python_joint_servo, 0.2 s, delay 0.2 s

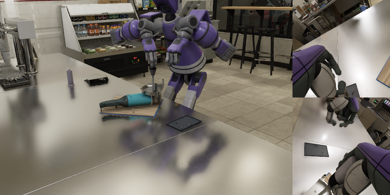R joints 113 7 -74 93 60 -74 41, 507 167 239, 0 5 -100, 72 70 3, 29, tips 15 24 124, 24 67 125, 6 68 125, -10 43 55. L joints 83 57 -25 104 58 -92 25, 559 330 261, 0 -1 -100, -100 0 0, 7, tips 18 -31 106, 18 -63 108, 6 -43 74, -10 -40 66. Torso joints 384. Base. Camera 1621 1035 572, -72 -60 -34, -63 78 -2
right.servo_j([1.966, 0.116, -1.286, 1.619, 1.050, -1.295, 0.708])
right.gripper.move(0.029)
right.move_thumb(0.015, 0.024, 0.124)
right.move_index(0.024, 0.067, 0.125)
right.move_middle(0.006, 0.068, 0.125)
right.move_ring(-0.010, 0.043, 0.055)
left.servo_j([1.441, 0.992, -0.439, 1.809, 1.013, -1.601, 0.445])
left.gripper.move(0.007)
left.move_thumb(0.018, -0.031, 0.106)
left.move_index(0.018, -0.063, 0.108)
left.move_middle(0.006, -0.043, 0.074)
left.move_ring(-0.010, -0.040, 0.066)
torso.move(0.384)
base.move(0.000, 0.000, 0.000)

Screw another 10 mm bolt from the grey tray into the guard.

right.servo_j([1.943, 0.112, -1.256, 1.620, 1.029, -1.321, 0.696])
right.gripper.move(0.014)
right.move_thumb(0.018, 0.053, 0.115)
right.move_index(0.021, 0.051, 0.120)
right.move_middle(0.005, 0.054, 0.120)
left.servo_j([1.441, 0.992, -0.439, 1.810, 1.013, -1.601, 0.445])
left.move_thumb(0.018, -0.032, 0.107)
